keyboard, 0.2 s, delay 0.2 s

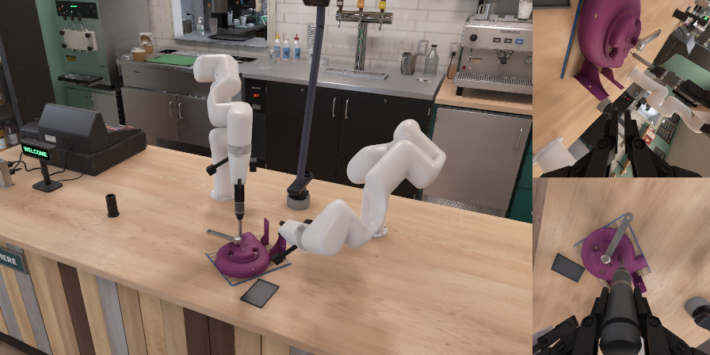R -85 710 1327, -2 100 -1, -5 1 100, 32. L 67 786 1193, -38 44 81, -64 -76 11, 8. Camera 962, 0 44 90, 100 0 0

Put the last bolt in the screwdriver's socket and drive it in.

R> x32 L> d10 r7 s1 k8 l4
